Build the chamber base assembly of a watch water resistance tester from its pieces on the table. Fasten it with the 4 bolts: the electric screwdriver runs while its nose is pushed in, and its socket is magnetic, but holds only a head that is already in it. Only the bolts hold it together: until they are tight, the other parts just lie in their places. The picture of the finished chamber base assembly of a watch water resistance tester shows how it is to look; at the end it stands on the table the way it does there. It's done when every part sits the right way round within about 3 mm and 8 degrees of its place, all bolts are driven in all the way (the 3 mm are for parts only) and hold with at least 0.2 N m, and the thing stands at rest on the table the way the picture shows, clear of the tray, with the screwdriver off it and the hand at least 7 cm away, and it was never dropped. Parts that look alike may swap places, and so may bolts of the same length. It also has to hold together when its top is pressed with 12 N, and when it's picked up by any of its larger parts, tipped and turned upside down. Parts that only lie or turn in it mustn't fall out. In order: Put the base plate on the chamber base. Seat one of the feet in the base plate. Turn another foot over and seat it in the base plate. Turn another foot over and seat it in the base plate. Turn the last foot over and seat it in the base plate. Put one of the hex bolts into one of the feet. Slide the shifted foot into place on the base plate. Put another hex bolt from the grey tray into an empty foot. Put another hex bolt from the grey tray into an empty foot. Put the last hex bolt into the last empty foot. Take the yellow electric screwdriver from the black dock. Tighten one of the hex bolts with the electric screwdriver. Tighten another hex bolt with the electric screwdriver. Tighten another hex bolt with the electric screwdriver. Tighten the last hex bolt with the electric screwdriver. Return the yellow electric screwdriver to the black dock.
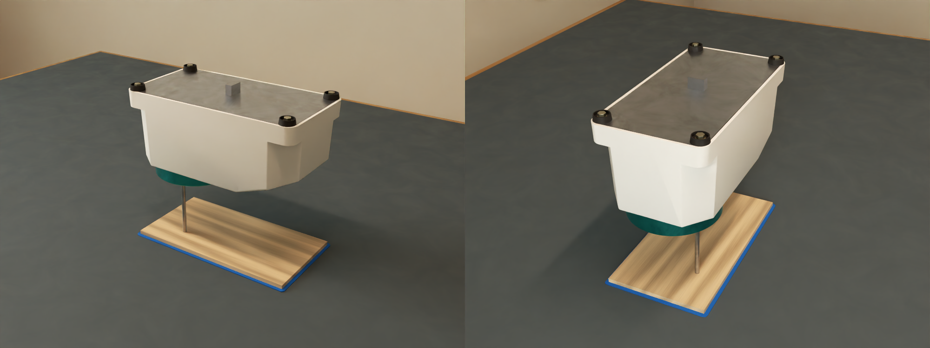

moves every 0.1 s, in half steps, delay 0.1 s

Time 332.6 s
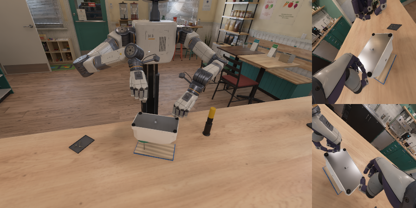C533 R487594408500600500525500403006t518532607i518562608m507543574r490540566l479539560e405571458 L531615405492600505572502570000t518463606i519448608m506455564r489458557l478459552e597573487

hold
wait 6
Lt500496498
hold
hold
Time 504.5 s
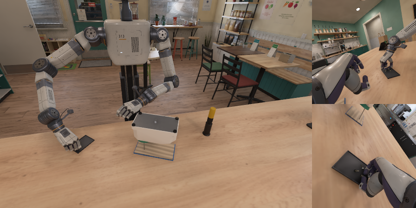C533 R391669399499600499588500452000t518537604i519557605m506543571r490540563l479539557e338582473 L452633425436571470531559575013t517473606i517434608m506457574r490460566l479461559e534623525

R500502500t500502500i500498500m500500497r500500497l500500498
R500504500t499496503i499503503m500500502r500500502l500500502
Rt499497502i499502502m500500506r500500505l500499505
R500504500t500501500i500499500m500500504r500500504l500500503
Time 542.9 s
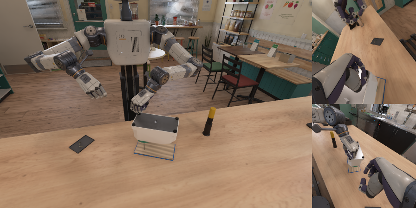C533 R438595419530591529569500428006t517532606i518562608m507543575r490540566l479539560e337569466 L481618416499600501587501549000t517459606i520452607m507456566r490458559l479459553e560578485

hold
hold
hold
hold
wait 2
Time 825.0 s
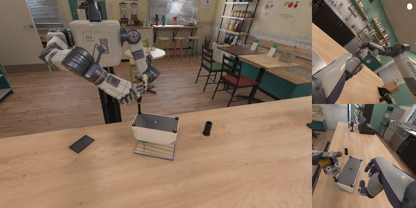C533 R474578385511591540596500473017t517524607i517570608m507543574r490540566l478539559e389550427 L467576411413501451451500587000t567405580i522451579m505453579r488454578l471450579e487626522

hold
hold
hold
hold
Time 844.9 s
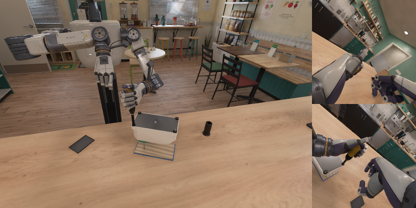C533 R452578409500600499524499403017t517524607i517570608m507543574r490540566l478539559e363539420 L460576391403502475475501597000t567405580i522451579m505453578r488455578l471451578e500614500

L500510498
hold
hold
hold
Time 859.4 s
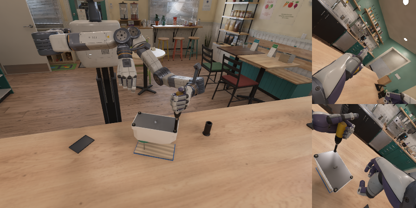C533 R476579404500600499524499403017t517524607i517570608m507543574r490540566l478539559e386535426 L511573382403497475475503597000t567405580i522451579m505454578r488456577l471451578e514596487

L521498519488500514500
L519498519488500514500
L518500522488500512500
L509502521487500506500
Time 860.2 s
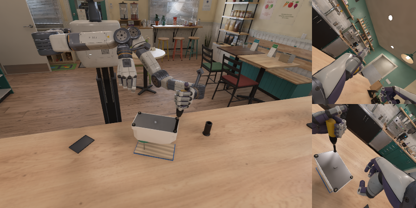C533 R476579404500600499524499403017t517524607i517570608m507543574r490540566l478539559e386535426 L515572389404484477474518595000t566405580i522452578m505454578r488456577l471451578e510602490

L486502486509500491500r500500497l500501499
L488500478513500494500i500501497
L487500472515500494500m500500496
L489502471517500493500r500500497
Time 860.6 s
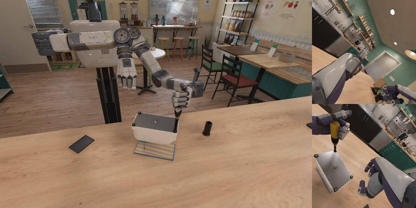C533 R476579404500600499524499403017t517524607i517570608m507543574r490540566l478539559e386535426 L512573386403492476476513596000t565404580i522452578m505455577r488456577l470452578e512600488

L490502473517500495500
L490502477514500496500m500500496r500500497
L491502481510500496500i500500497
L494502489508498497500r500500497
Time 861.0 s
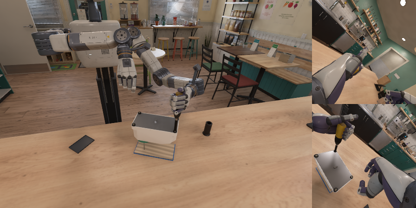C533 R476579404500600499524499403017t517524607i517570608m507543574r490540566l478539559e386535426 L510574381403499476476504597000t565404580i522452578m505455577r488457576l471452578e513596486

hold
L500500500500500500500r500500497
hold
hold
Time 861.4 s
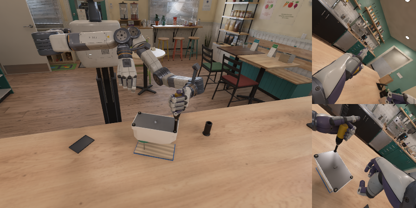C533 R476579404500600499524499403017t517524607i517570608m507543574r490540566l478539559e386535426 L510574380403501476476502597000t565404580i522452578m505455577r489457576l471452578e513596486

Lr500500497
hold
L500502500
L500506500
L498508500
L498512498
hold
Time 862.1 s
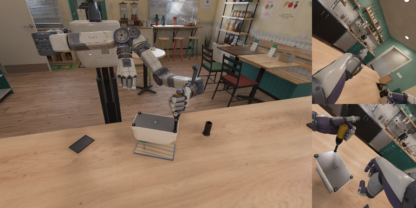C533 R476579404500600499524499403017t517524607i517570608m507543574r490540566l478539559e386535426 L509574380403501476476502597000t565404580i522453578m505455577r489457576l471452578e513596486

L498510498
L498510498
L500512498
hold
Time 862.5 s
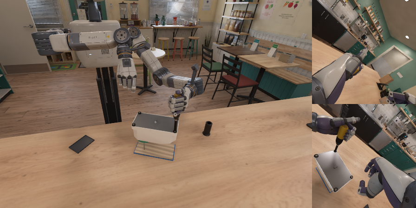C533 R476579404500600499524499403017t517524607i517570608m507543574r490540566l478539559e386535426 L509575380403502476476502597000t565404580i522453578m505455577r489457576l471452578e513596486

L500510498
L500510498
L500512498
hold
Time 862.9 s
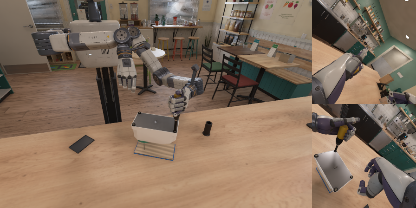C533 R476579404500600499524499403017t517524607i517570608m507543574r490540566l478539559e386535426 L509575380403502476476503597000t565404580i522452578m505455577r489457576l471452578e513596486

hold
L500512498
hold
hold
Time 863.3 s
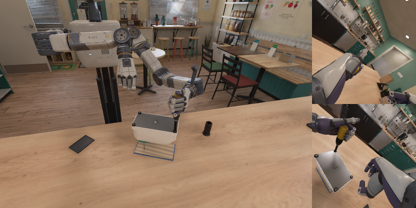C533 R476579404500600499524499403017t517524607i517570608m507543574r490540566l478539559e386535426 L509575380403502476476503597000t565404580i522452578m505455577r489457576l471452578e513596486

hold
L502512498
hold
L500512498
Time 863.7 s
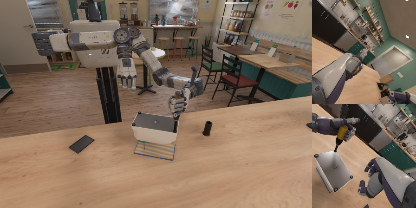C533 R476578404500600499524499403017t517524607i517570608m507543574r490540566l478539559e386535426 L509576380403502476476503597000t565404580i522452578m505455577r489457576l471452578e513596486

hold
hold
L500512498
hold
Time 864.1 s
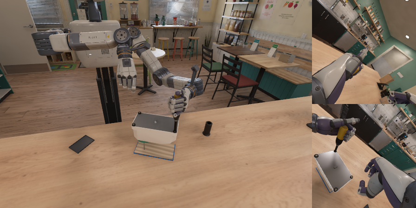C533 R476579404500600499524499403017t517524607i517570608m507543574r490540566l478539559e386535426 L509576380403502476476503597000t565404580i522452578m505455577r489457576l471452578e513596486

hold
L500512498
hold
hold
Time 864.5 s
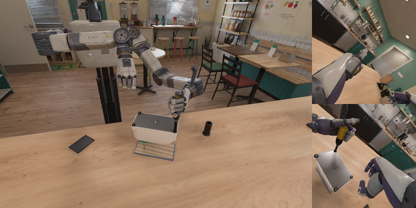C533 R476579404500600499524499403017t517524607i517570608m507543574r490540566l478539559e386535426 L509576380403502476476503597000t565404580i522452578m505455577r489457576l471452578e513596486

L502512498
hold
L500512498
hold
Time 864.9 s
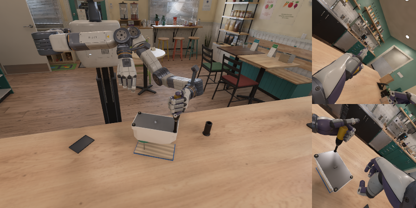C533 R476578404500600499524499403017t517524607i517570608m507543574r490540566l478539559e386535426 L509576380403502476476503597000t565404580i522452578m505455577r489457576l471452578e513596486

L500512498
hold
L500512498
hold
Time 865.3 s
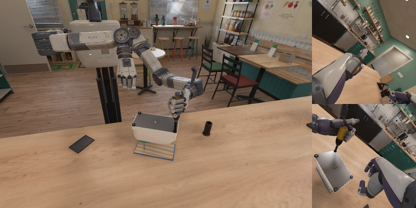C533 R476578404500600499524499403017t517524607i517570608m507543574r490540566l478539559e386535426 L509576380403502476476503597000t565404580i522452578m505455577r489457576l471452578e513596486

hold
L500512498
hold
hold
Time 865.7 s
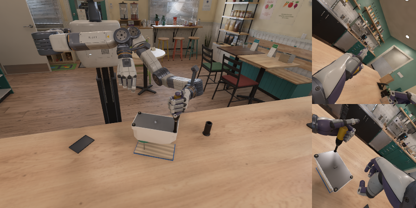C533 R476578404500600499524499403017t517524607i517570608m507543574r490540566l478539559e386535426 L509576380403502475475503597000t566405580i522452578m505455577r489457577l471452578e513596486

L500512498i500501497
Ll501501499
hold
hold
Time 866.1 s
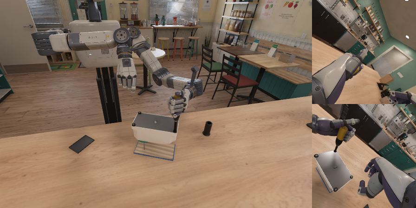C533 R476578404500600499524499403017t517524607i517570608m507543574r490540566l478539559e386535426 L509576380403502476476503597000t566405580i522453578m505455577r489457576l471452577e512597486

hold
Ll500501499
Le451518471
hold
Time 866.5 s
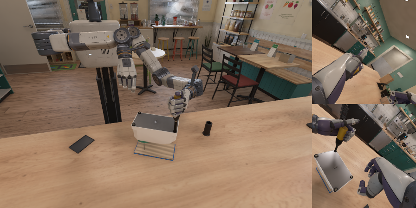C533 R476578404500600499524499403017t517524607i517570608m507543574r490540566l478539559e386536426 L509576380403502476476503597000t566405580i522453578m505455577r489457576l471453577e509597484

hold
L502508498
L504504499
L504502499
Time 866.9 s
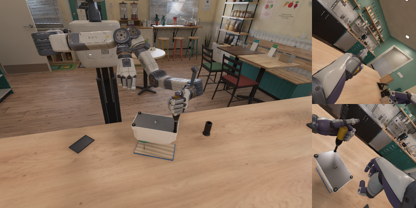C533 R476578404500600499524499403017t517524607i517570608m507543574r490540566l478539559e386536426 L509576380403502476476503597000t566405580i522453578m505455577r489457576l471453577e507598482

L502500500
L502496500
L502494500
L502488500
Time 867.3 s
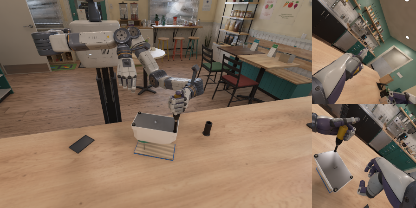C533 R476579404500600500524499403017t517524607i517570608m507543574r490540566l478539559e386536426 L509575380403501476476502597000t566405580i522453578m505455577r489457576l471453577e507598482

L500484502
L500478502
L498480502r500500497
L498484500
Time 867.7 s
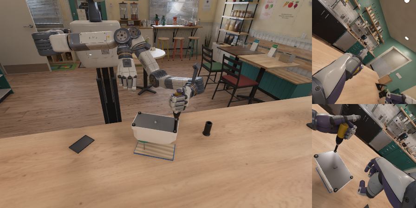C533 R476579404500600499524499403017t517524607i517570608m507543574r490540566l478539559e386536426 L510572380403500476476502597000t566405580i522453578m505455577r489457576l471453577e507597482

L500492500
L502496500
hold
hold
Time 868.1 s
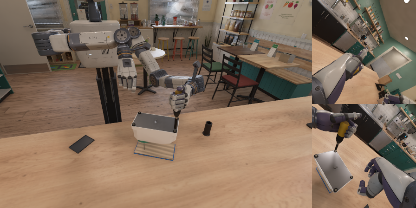C533 R476579404500600500524499403017t517524607i517570608m507543574r490540566l478539559e386536426 L510571380403500476476502597000t566405580i522453578m505455577r489458576l471453577e508597481

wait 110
L503496504
L507492507500498498500
L520494513500494498500
L534496521502490500500
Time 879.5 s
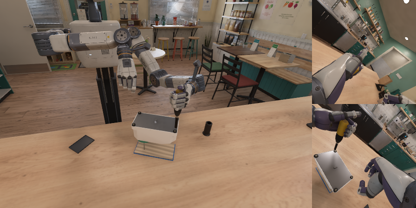C533 R476579404500600500524500403017t517524607i517570608m507543574r490540566l478539559e386536426 L511570381403500474474502597000t566405580i522453578m505455577r489458576l471453577e508597482

L552500534502484500500
L564502545500480500500
L577506553500478498500
L586510557500476498500
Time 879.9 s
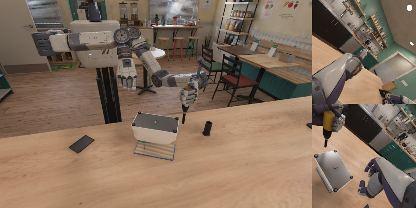C533 R476579404500600500524500403017t517524607i517570608m507543574r490540566l478539559e386536426 L522571388407500463463501593000t566405580i522453578m505455577r489458576l471453577e511600488

L590512559500474498500
L590514559500474500500
L588514557500474500500
L588514557500474500500
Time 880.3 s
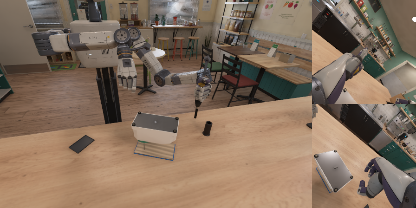C533 R476579404500600500524499403017t517524607i517570608m507543574r490540566l478539559e386536426 L542573399416500446446501584000t566405580i522453578m505455577r489458576l471453577e515604500

L588514557500474500500
L588514557500474498500
L584520556502474498500
L579524552502474500500
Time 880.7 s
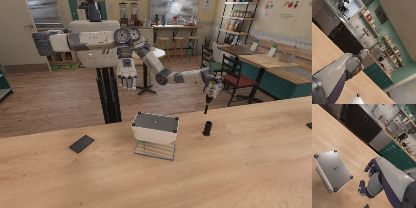C533 R476579404500600500524499403017t517524607i517570608m507543574r490540566l478539559e386536426 L561577411428500431431502572000t566405580i522453578m505455577r489458576l471453577e518606509

L563536541500474500500
L550548533500474500500
L532558521502478500500
L520558513502482500500
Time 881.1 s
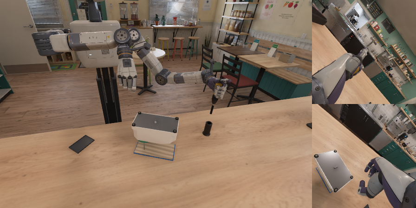C533 R476579404500600500524499403017t517524607i517570608m507543574r490540566l478539559e386536426 L575585419442499419419501558000t566405580i522453578m505455577r489458576l471453577e517609515

L509554507500488498500
L500546502500492498500
L498532498
L498518498502498500500
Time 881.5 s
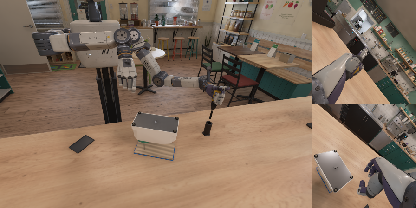C533 R476579404500600500524499403017t517524607i517570608m507543574r490540566l478539559e386536426 L576597419448500414414502552000t566405580i522453578m505455577r489458576l471453577e511613516

L500506500
hold
hold
hold
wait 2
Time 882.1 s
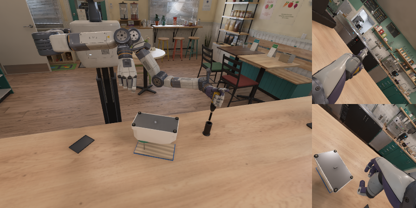C533 R476579404500600499524499403017t517524607i517570608m507543574r490540566l478539559e386536426 L577598419449500414414501551000t566405580i522453578m505455577r489458576l471453577e511614516

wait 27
L504500499500500500500
L510504498
L514508498500500500500
L512516498500500500500
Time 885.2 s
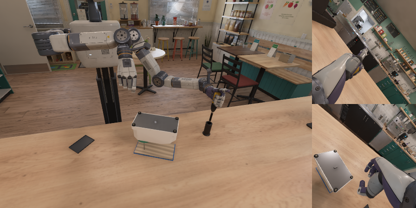C533 R476579404500600499524499403017t517524607i517570608m507543574r490540566l478539559e386536426 L578599419449499414414501551000t566405580i522453578m505455577r489458576l471453577e512613514

L506522499
L502526498500500500500
L502532500
L500544500
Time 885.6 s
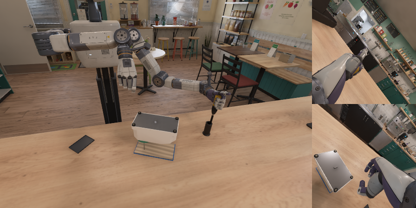C533 R476579404500600499524499403017t517524607i517570608m507543574r490540566l478539559e386536426 L579603419449498414414502551000t566405580i522453578m505455577r489458576l471453577e512612513

L500560500l500501499
L500578498
L499596496m500500496
L501610496
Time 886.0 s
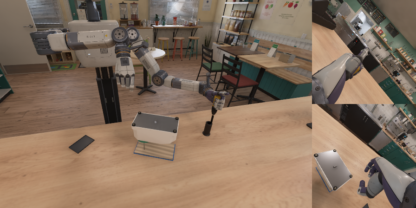C533 R474577405501600499524499403017t517524607i517570608m507543574r490540566l478539559e386535426 L579605419450502414414507551000t570407580i522453578m505455577r489458577l472453577e513611511

L517516491502500502500
L521516491501500504500l499501498
hold
hold
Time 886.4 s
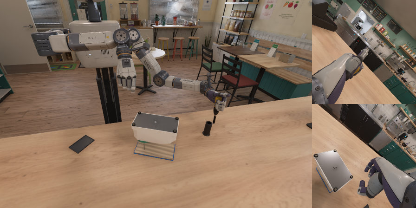C533 R478580403500600500524500403017t517524607i517570608m507543574r490540566l478539559e386536426 L583610418450506414414505550000t569406580i522453578m505456577r489458576l471454577e513612512

R487492506 L489482506490500504500
hold
hold
hold
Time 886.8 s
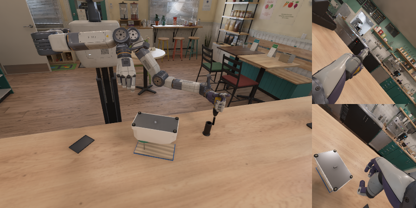C533 R476578404500600499524499403017t517524607i517570608m507543574r490540566l478539559e386536426 L581607418450502414414506550000t569406580i522453578m505456577r489458576l471454577e512611511

L502506500
L496500503502500500500
L492500503
L496506501
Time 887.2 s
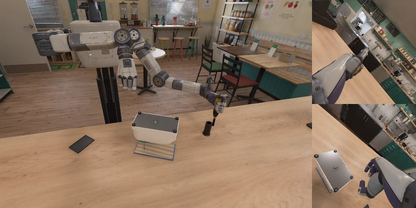C533 R476579404500600499524499403017t517524607i517570608m507543574r490540566l478539559e386536426 L581608418450502414414506550000t568406580i522453578m505456577r489458576l471454577e512611511

L498512500
L498512500
L496510501
L494508501
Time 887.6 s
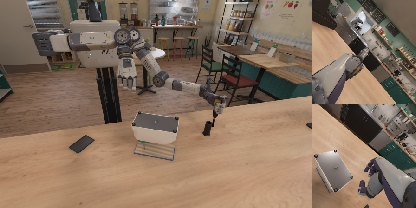C533 R477579404500600500524500403017t517524607i517570608m507543574r490540566l478539559e386536426 L581610418449502414414506551000t568406580i522453578m505456577r489458576l471454577e512612511

L494508501
L496510501
L496510499
L494510499
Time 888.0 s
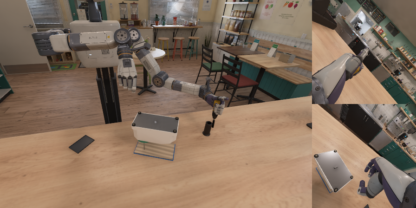C533 R477579404500600500524500403017t517524607i517570608m507543574r490540566l478539559e386536426 L580612419449503414414507551000t568406580i522453578m505456577r489457576l471454577e512612511

L494510499
L494510499
L498494498500500502500
hold
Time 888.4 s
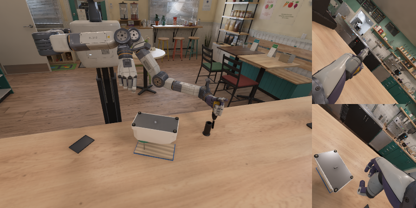C533 R477579404500600499524499403017t517524607i517570608m507543574r490540566l478539559e386536426 L580613419449503414414508551000t568406580i522453578m505456577r489457576l471454577e512612511

L498492498
hold
hold
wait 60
L498498498503498504500
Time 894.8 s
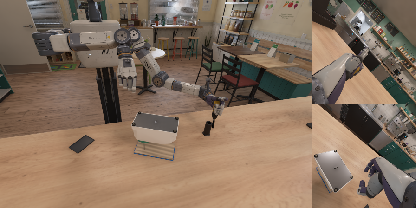C533 R476579404500600499524499403017t517524607i517570608m507543574r490540566l478539559e386536426 L580612419449503414414508551000t568406580i522453578m505456577r489457576l471454577e512612511

hold
L498494498
L498488498
L498482498
